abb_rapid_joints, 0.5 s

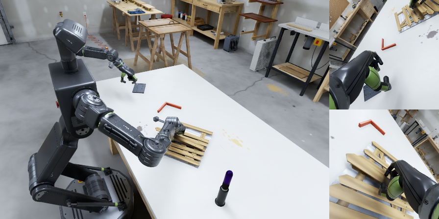R joints 61 59 -83 104 62 -39 16, 484 -210 47, 0 2 -100, 81 59 2, 12, tips 17 28 106, 17 66 107, 6 45 63, -10 43 56, -22 42 51. L joints 55 85 -60 126 81 -50 7, 397 291 173, 0 0 -100, -82 57 0, 25, tips 17 -19 106, 17 -75 108, 6 -44 75, -10 -40 66, -21 -39 60. Torso joints 403. Base. Camera -55 -1000 942, 41 70 -59, 88 -48 4
T_ROB_R: MoveAbsJ [61.0,59.0,-83.1,104.2,61.9,-39.1,16.0], vmax, fine, tool0;
T_ROB_R: g_MoveTo 11.9;
T_ROB_R: Set_thumb [17.0,28.4,106.3];
T_ROB_R: Set_index [17.5,65.7,107.2];
T_ROB_R: Set_middle [6.3,44.7,62.8];
T_ROB_R: Set_ring [-10.0,43.1,55.9];
T_ROB_R: Set_little [-21.7,41.9,51.1];
T_ROB_L: MoveAbsJ [55.2,85.4,-60.5,125.6,80.6,-50.3,6.8], vmax, fine, tool0;
T_ROB_L: g_MoveTo 25.2;
T_ROB_L: Set_thumb [16.8,-19.1,106.2];
T_ROB_L: Set_index [16.5,-74.7,107.9];
T_ROB_L: Set_middle [6.3,-43.8,74.5];
T_ROB_L: Set_ring [-9.6,-40.5,66.4];
T_ROB_L: Set_little [-21.3,-39.3,59.9];
Set_torso [402.6];
Set_base [0.0,0.0,0.0];

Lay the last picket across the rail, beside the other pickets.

T_ROB_R: MoveAbsJ [64.8,40.1,-81.7,81.5,67.9,-41.5,8.1], vmax, fine, tool0;
T_ROB_R: g_MoveTo 0.0;
T_ROB_R: Set_thumb [17.4,34.3,103.7];
T_ROB_R: Set_index [18.3,60.8,105.1];
T_ROB_R: Set_middle [6.3,44.5,62.9];
T_ROB_R: Set_ring [-10.2,43.3,55.7];
T_ROB_R: Set_little [-21.3,41.9,51.1];
T_ROB_L: MoveAbsJ [55.2,85.6,-60.5,125.8,80.6,-50.3,6.9], vmax, fine, tool0;
T_ROB_L: Set_thumb [16.8,-18.9,106.2];
T_ROB_L: Set_index [16.4,-74.5,108.2];
T_ROB_L: Set_middle [6.3,-43.8,75.0];
T_ROB_L: Set_ring [-9.7,-40.5,66.5];
T_ROB_L: Set_little [-21.3,-39.3,60.0];
